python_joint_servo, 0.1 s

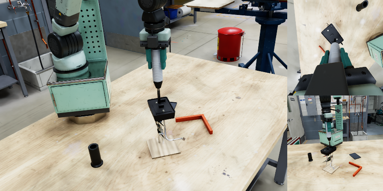R joints -44 23 9 95 -4 63 73, 306 342 359, 0 -1 -100, -34 -94 1, 35. Camera 1174 269 727, -87 2 -49, 7 99 -9
arm.servo_j([-0.770, 0.409, 0.150, 1.654, -0.067, 1.092, 1.282])
arm.gripper.move(0.035)

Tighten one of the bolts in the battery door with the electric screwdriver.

arm.servo_j([-0.771, 0.411, 0.148, 1.661, -0.067, 1.081, 1.288])
arm.gripper.move(0.000)
